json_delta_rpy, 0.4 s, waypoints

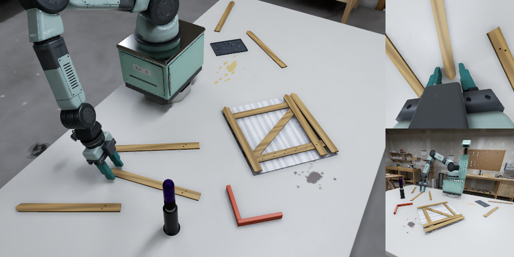R 94 -432 19, 34 7 -94, 21 -98 0, 44. Camera 681 -920 958, -36 59 -72, 85 52 0

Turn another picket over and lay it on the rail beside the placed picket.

{"arm": {"position": {"x": 0.1, "y": 0.0, "z": -3.7}, "rotation": {"roll": -0.3, "pitch": 0.5, "yaw": 0.0}}}
